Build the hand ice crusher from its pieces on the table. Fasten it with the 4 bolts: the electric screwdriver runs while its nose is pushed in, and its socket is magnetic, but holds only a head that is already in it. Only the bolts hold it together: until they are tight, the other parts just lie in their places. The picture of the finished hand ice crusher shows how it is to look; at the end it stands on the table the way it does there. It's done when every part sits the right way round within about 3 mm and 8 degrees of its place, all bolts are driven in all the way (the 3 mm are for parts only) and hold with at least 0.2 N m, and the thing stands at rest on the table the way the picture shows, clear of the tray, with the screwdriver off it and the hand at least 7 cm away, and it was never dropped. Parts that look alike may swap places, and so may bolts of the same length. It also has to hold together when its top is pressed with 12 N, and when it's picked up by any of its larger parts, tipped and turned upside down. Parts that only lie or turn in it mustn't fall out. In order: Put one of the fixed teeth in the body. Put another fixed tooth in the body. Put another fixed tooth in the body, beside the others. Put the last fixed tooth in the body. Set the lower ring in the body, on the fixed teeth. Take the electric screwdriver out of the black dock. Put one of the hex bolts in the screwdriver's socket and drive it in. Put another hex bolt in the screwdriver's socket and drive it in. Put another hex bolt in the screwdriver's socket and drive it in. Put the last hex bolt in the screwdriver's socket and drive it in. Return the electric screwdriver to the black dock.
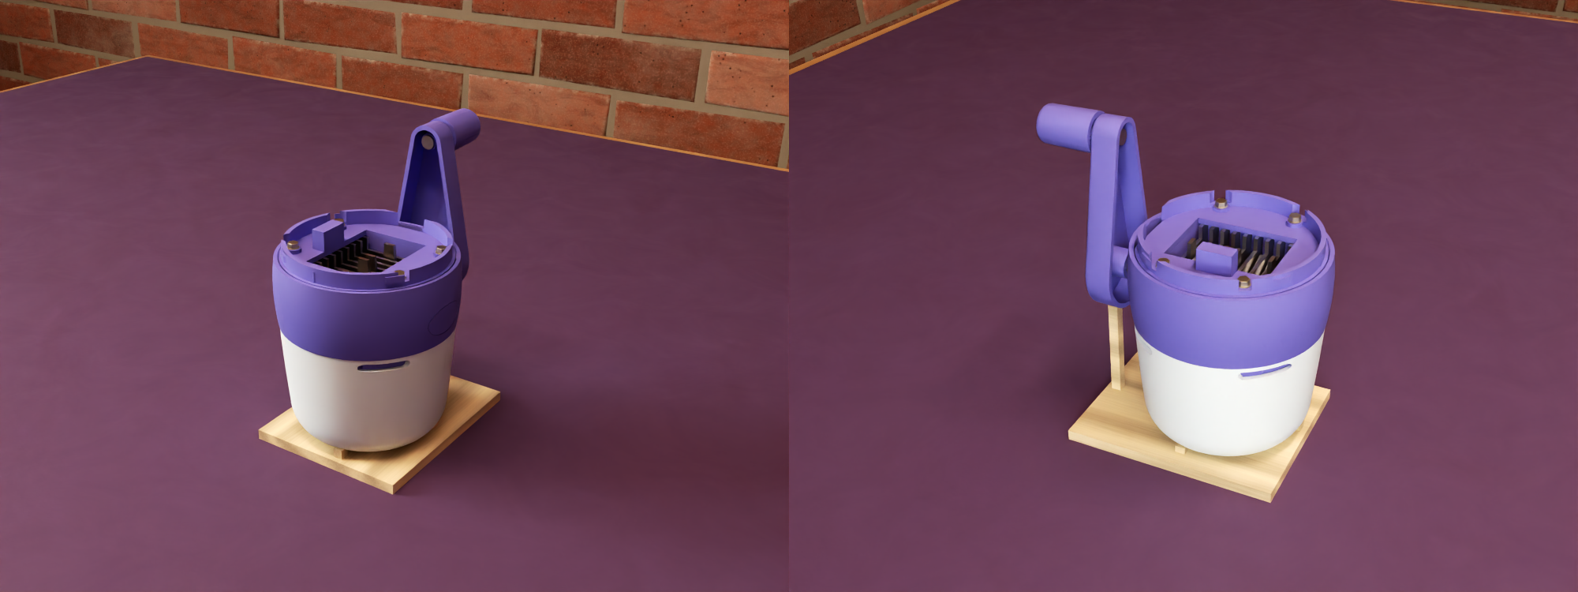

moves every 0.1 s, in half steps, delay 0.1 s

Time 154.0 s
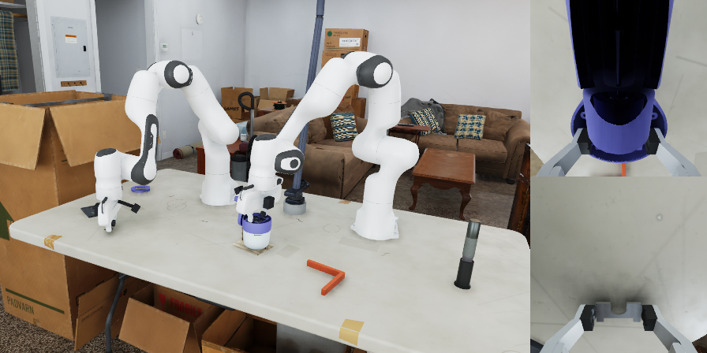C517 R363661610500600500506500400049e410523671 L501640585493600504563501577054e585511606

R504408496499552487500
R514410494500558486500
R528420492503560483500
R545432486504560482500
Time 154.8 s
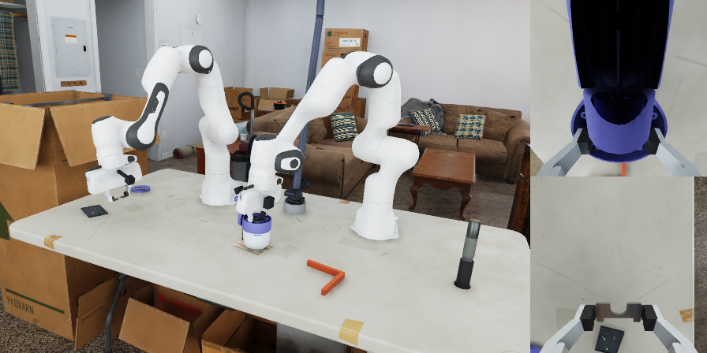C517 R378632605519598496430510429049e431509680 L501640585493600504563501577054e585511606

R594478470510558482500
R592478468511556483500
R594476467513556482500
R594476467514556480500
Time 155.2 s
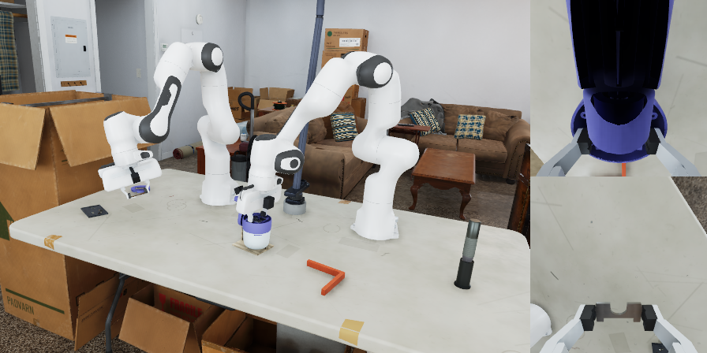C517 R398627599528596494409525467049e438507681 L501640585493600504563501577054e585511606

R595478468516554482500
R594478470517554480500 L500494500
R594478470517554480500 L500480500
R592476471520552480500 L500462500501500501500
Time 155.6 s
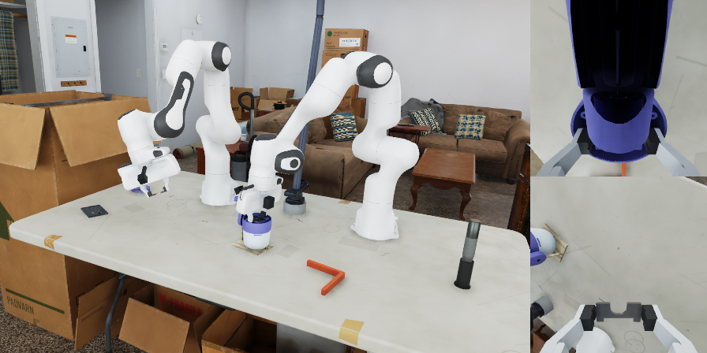C517 R418622592538592491408539510049e445505682 L501639585493600504563501577054e586510607

R594476470521552482500 L499444501503498506500
R592476468523552480500 L497430500504494513500
R594478467523552480500 L499418499507488521500
R594478467524550479500 L504414490508484528508
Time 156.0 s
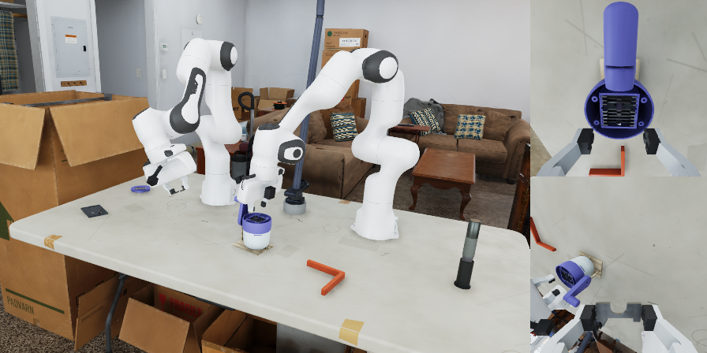C517 R438617586547588489426545550049e449505683 L500627585486599506561504579054e595506616

R594478467524550479500 L514414475510482533500
R592478468527550479500 L524420459514482534500
R594478470528548478500 L532426449515482533500
R592478468528546478500 L534434444515482533500
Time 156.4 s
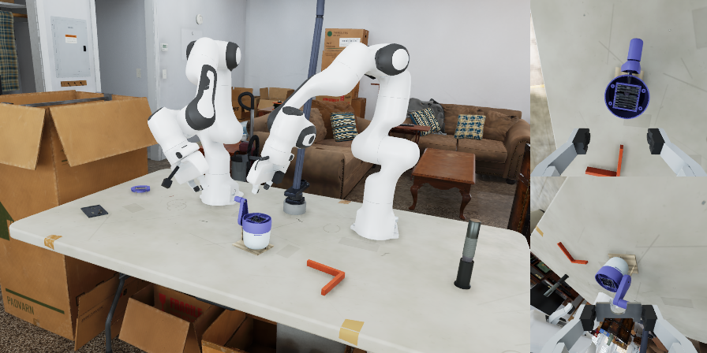C517 R457612579555583487458541581049e452505682 L504609579462592510548510587062e608503628

R592478468528546478500 L537438441515484533500
R592478468531546478500 L532446444519484534500
R592476468533544479500 L513456451524482538500
R585478470531540480500 L489476463524482538500
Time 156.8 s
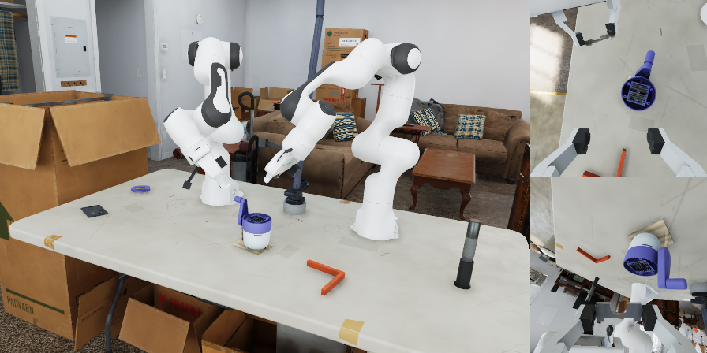C517 R477608572563576485495523597049e453506679 L511597567439578515534509593062e615502630

R574480472527536482500 L466500483521486533500
R558486479521528485500 L459516498517490526500
R541490485516520487500 L466520505511494517500
R524494490509512492500 L479514504507496510500
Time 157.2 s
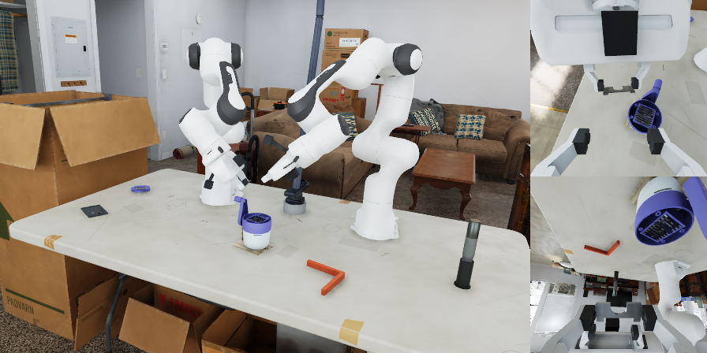C517 R492604567568572484520503598049e453507676 L504597564422560518524502597062e611502623

R510498496
hold
hold
hold
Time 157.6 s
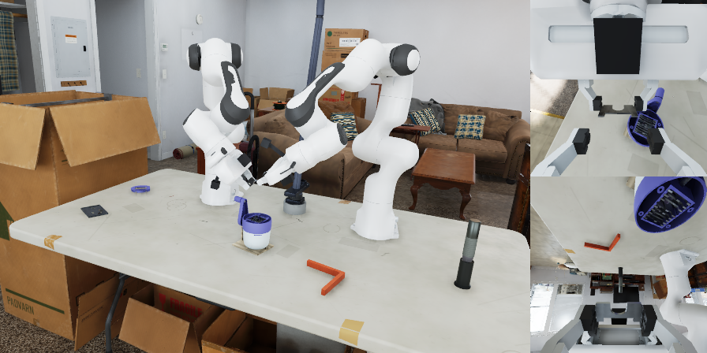C517 R494603566569570483524500597049e453507675 L502598564420557519523501597062e609503622

R499500499
L500500500
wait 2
L497502500
L490504501
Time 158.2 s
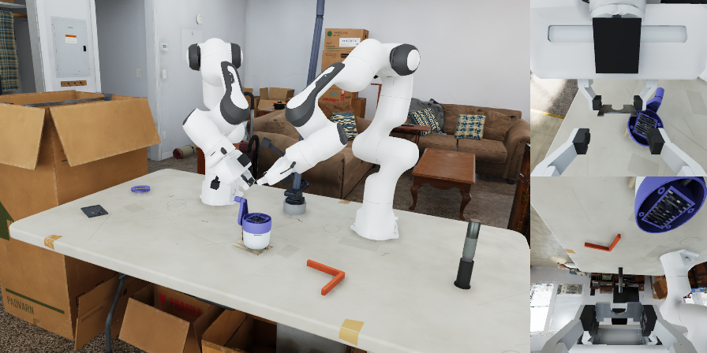C517 R494603566569570483524500597049e453507675 L502598564420557518523501597062e609503622

L483508503
L482508504
L482510504
L484508504
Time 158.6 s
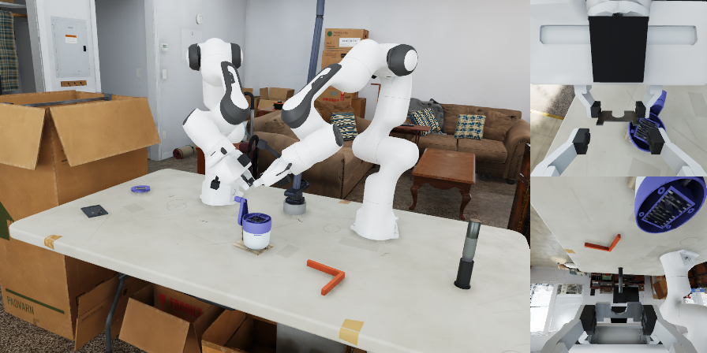C517 R494603566569570483524500597049e453507675 L498600565420557519523501597062e606503620

L489506503500500500476
L496504501
hold
L500500500
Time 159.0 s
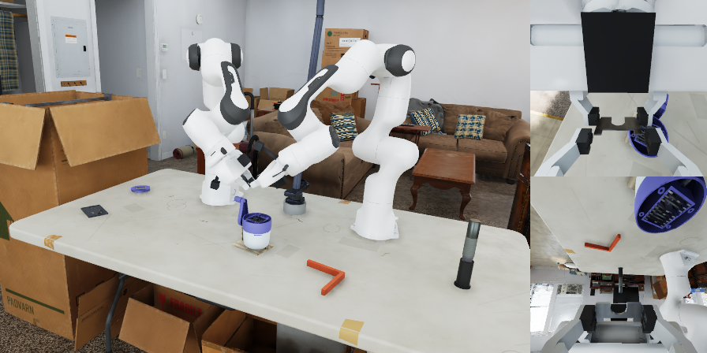C517 R494603566569570483524500597049e453507675 L497601565420557518523501597049e605503619

hold
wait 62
R500500500500500500514
R500500500500500500513
hold
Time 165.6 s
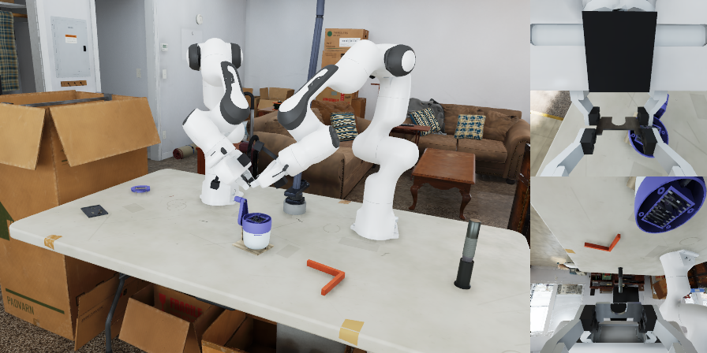C517 R494603566569570483524500597056e453507675 L497601565420557518523501597049e605503619

hold
hold
R493492501 L507498501499502499500
R483482505 L517494503496502493500
R462470510499496507500 L517506514487508481500
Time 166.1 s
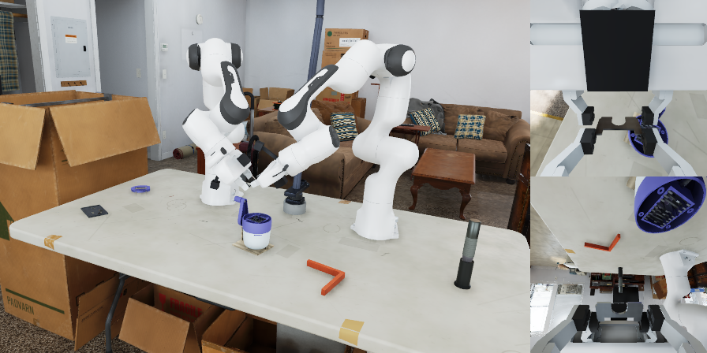C517 R493602566569570483524500597062e454506677 L498601566421558519524501597049e606503620

R442466518498490516500 L508526531478516466500
R423466525497480528500 L498544547474522456500
R413474532497470540480 L498550552472526449500
R415480544495464541500 L498554555474530447500
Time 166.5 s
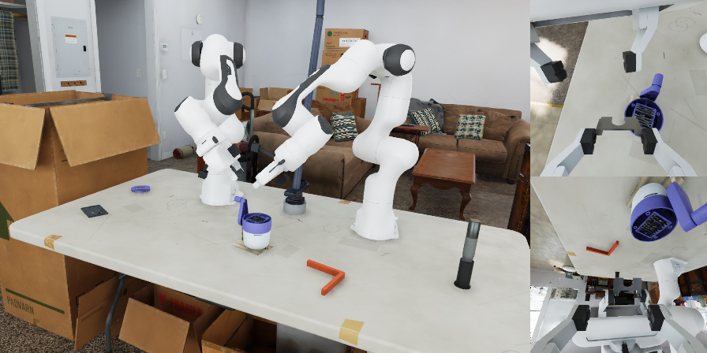C517 R480596571560579488513505599062e456504685 L500607572441579517537508593049e605503622

R419480560494460534500 L498552555476530447500
R433478574496458524500 L497554548481528455500
R440478581496458516500e542498560 L498558538486524463500
R448480587496458510500 L500562525492518474500
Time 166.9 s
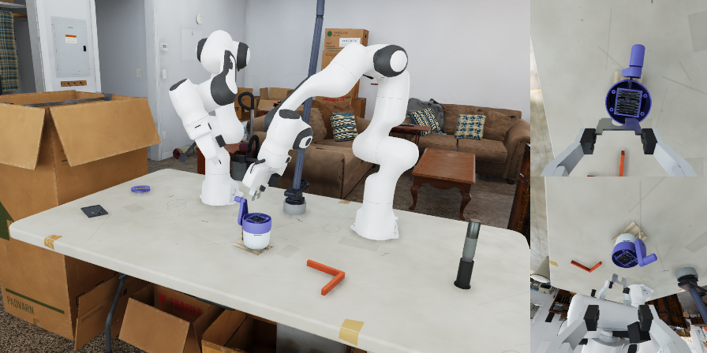C517 R465591584543590499483510598042e463503697 L499618583476596512558505581049e598505618

R451482590496460507500 L498560516496510484500
R452480589497460506500 L500552508499504493500
R452480589497460503500 L500540503
R448482587496460501500 L500524500
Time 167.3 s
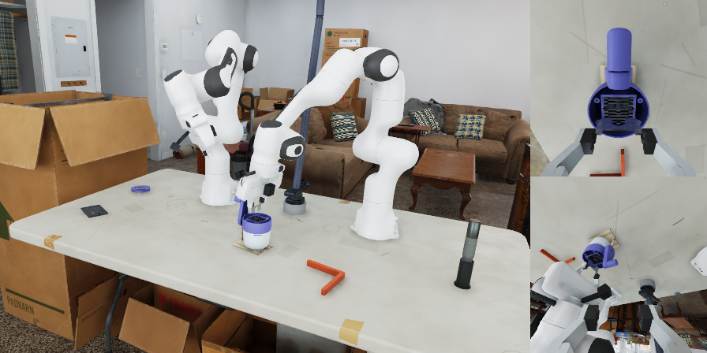C517 R454587602538592506455513588042e471504710 L499630586487599510563500577049e591507612

R445484584496460501500 L500510500
R444486583494458500500
R441488583493458499500
R438490583492460497500
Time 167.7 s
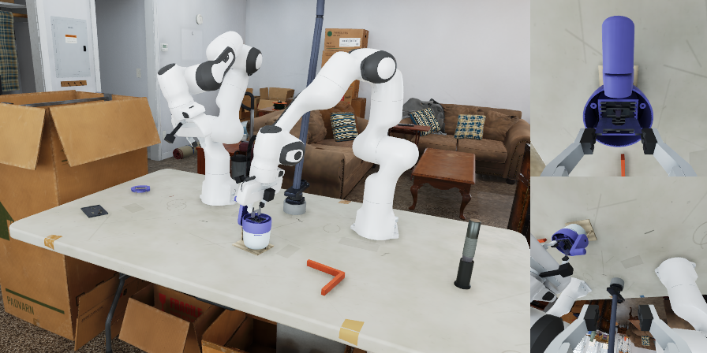C517 R443584620536593512431517570042e474507720 L499632586486599510563501577049e590508612

R437490579490462496500
R436492577489462494500
R434494576487460493500
R431494576485460493500
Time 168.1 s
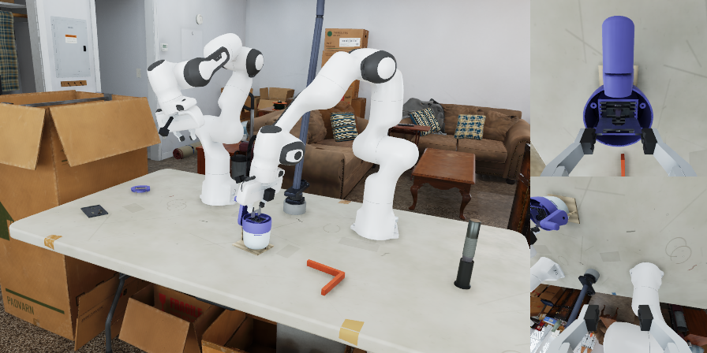C517 R429582637536593513415526546042e476510728 L499632586486599510563501578049e590508612

R430496574485462493500
R427496571485464493500
R426498570483464491500
R424500569482462493500e490500507
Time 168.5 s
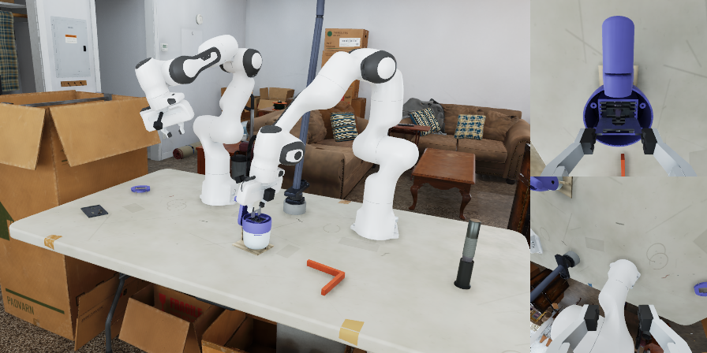C517 R415581652538592511408536517042e474511733 L499632586486599510563501578049e590508612

R424506569480462494500
R429512570479462496500
R431518573477462497500
R434522573479460498500
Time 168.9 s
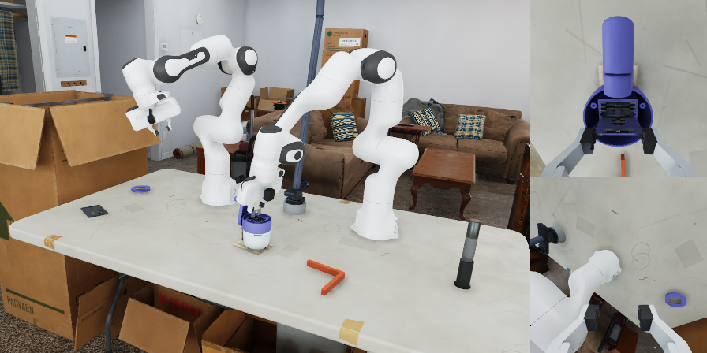C517 R400583666540592507410540485042e471511735 L499632586486599510563501578049e590508612

R437528573479460501500
R440534573479460504500
R444540574479460504500
R451546576480458505500
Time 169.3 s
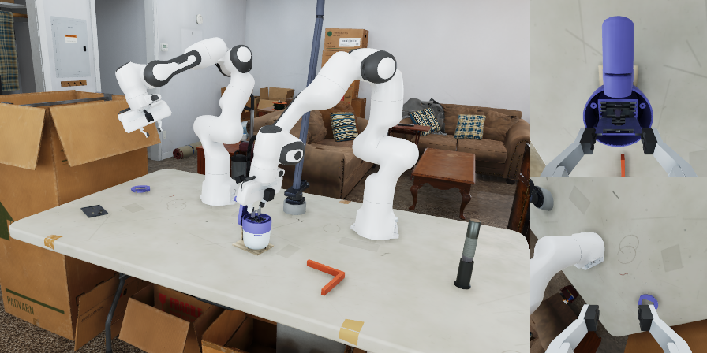C517 R387589682538592503419535453042e468512738 L499632586486599510563501578049e590508612

R454552576480458508500
R460556573482460510500
R464562572483460511500
R471566570484460513500
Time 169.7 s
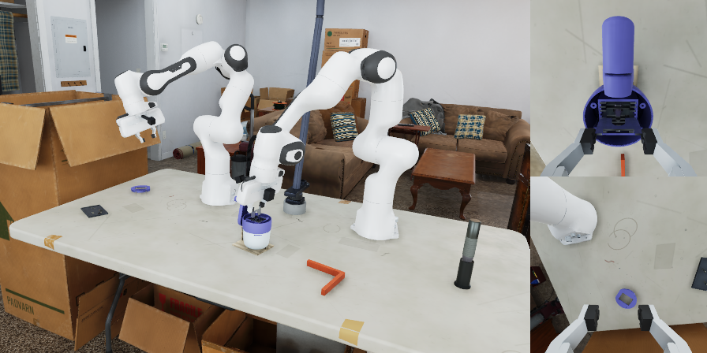C517 R378600697534594499436522427042e466514742 L499632586486599510563501578049e590508612

R475570569484460515500
R477572570486462517500
R477572570487462515500
R477572568490460515500
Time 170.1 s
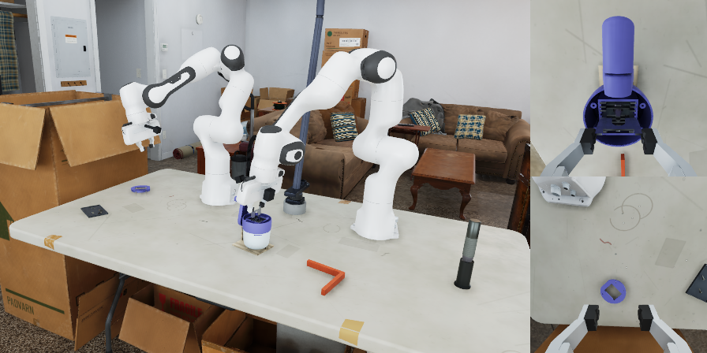C517 R372616714524597496461506408042e465516746 L499632586486599510563501578049e590508612

R477574565489460517500
R478576561490460518500
R480582556493460518500
R480588548496458518500
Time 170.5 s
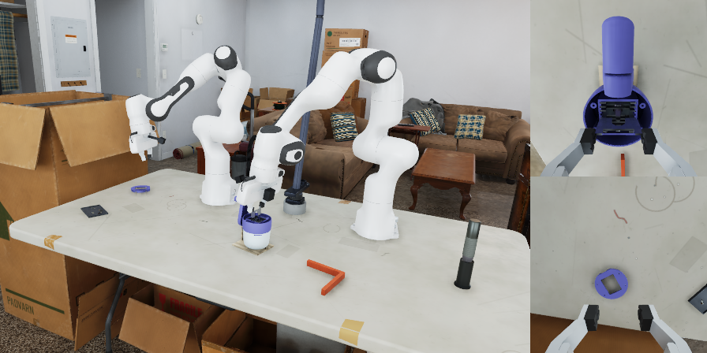C517 R368630725516598494486496401042e459518750 L499632586486599510563501578049e590508612

R480590539497458520500
R484586527500462520500
R489576517503468517500
R490558510503476511500
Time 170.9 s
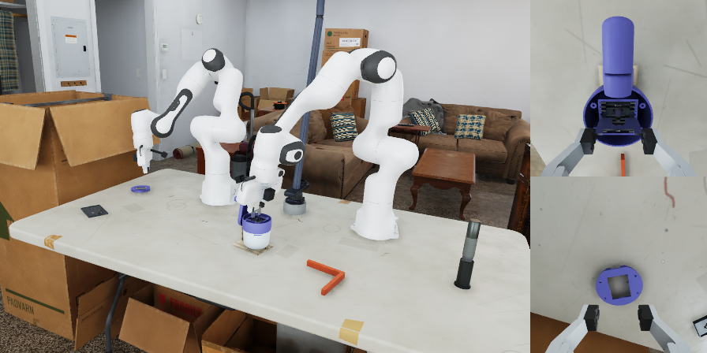C517 R365648732506600494516493401042e447523756 L499632586486599510563501577049e590508612

R491542506503484509500
R496524501501490507500
R500510500
hold
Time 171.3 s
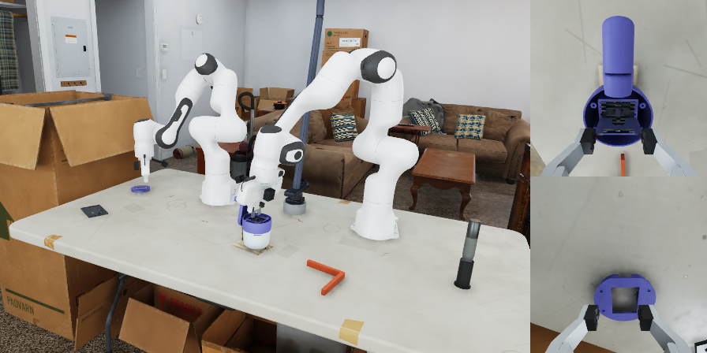C517 R364656733501600496527495404042e444526759 L499632586486599510563501578049e590508612

hold
R499500501
hold
hold
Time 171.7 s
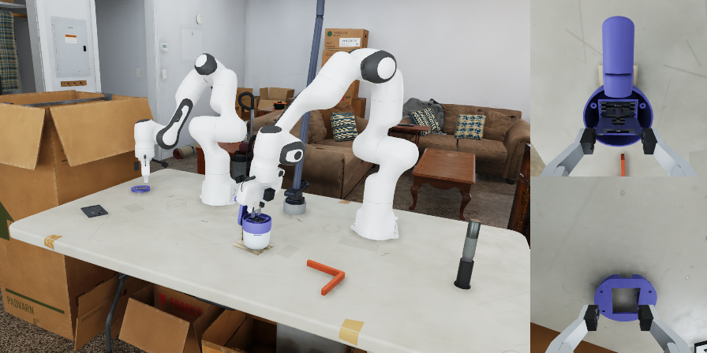C517 R364656733501600496527496404042e444526759 L499632586486599510563501578049e590508612

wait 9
L500502500501500501500
L500506500503500503500
L500508500504500504500
L499508499504500504500
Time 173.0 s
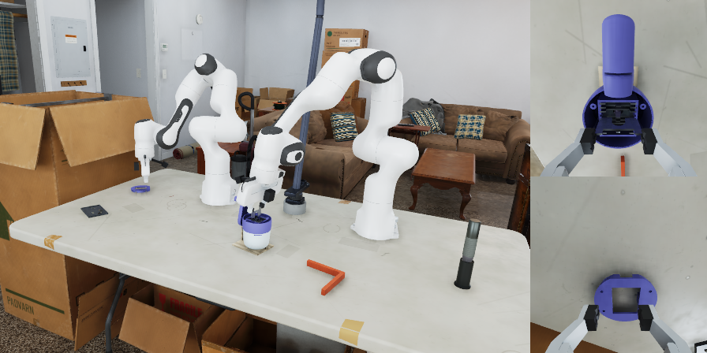C517 R364656733501600496527496404042e444526759 L499633586484598513563500577049e590508611

L500506497503500503500
hold
hold
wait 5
L499502501503498500500
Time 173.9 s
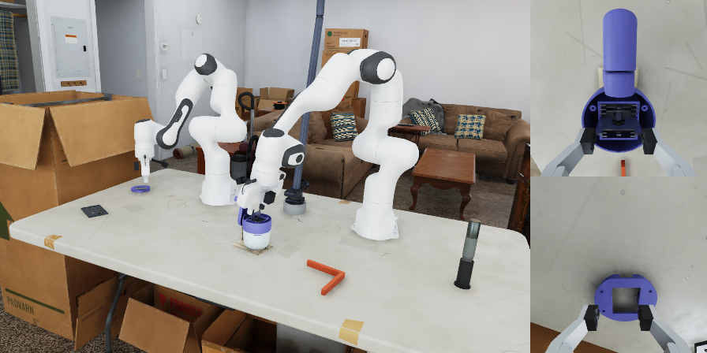C517 R364656733501600496527496404042e444526759 L499634586483598514563500578049e589508610

L499506501
L500508500
L500508500
L500508500
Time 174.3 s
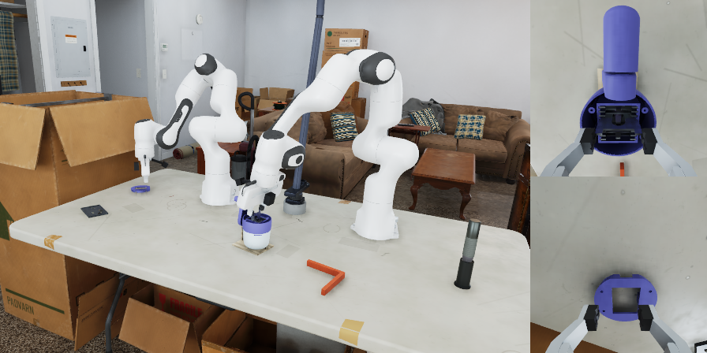C517 R364656733501600496527496404042e444526759 L499635586483598515563499578049e588509609

L500508500499500501500
L500500500500500500500
hold
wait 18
L500496500497500503500
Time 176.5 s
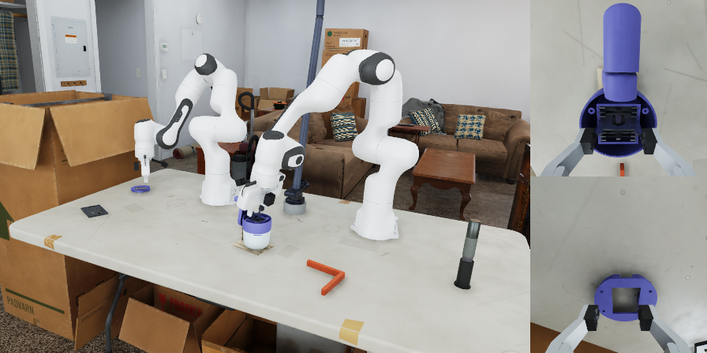C517 R364656733501600496527496404042e444526759 L499635586483598515563499578049e588509609

L501494499497500506500
L503494500
L503498500499500501500
L499498501499500501500
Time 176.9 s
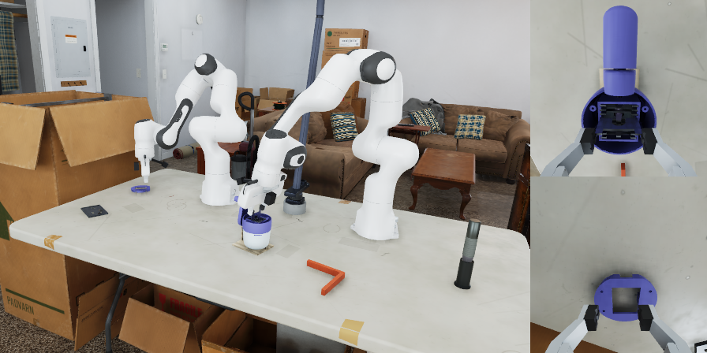C517 R364656733501600496527496404042e444526759 L500634586481597513563502578049e589508610

hold
L500500500
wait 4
L500502500
L500506500
